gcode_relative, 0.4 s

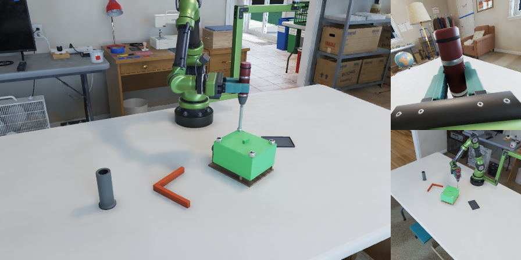R 355 11 264, 54 84 0, 84 -54 -3, 34. Camera 1163 -548 581, -81 39 -44, 43 90 1

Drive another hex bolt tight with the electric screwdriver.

G91 G1 X-0.4 Y0.1 Z-1.3 A0.0 B0.0 C0.0 S0.0
